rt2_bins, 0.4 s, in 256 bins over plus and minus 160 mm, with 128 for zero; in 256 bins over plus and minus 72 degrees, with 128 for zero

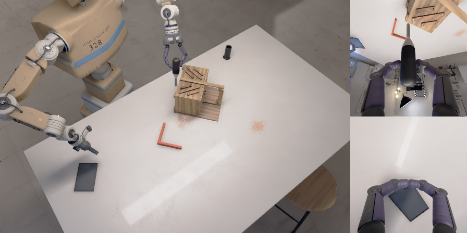R 324 -442 840, 19 24 -95, 98 -6 18, 0, tips 0 -7 129, 0 6 130. L 507 35 1128, 40 -43 -81, 71 70 -2, 28, tips 0 22 145, 0 -23 146. Base. Camera 996 -780 2135, -28 47 -84, 85 52 0

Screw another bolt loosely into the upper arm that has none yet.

0 134 202 150 130 89 180 255 128 128 128 128 128 128 100 118 145 128 128 120 229 128 128 128 128 128 128 128 128 128
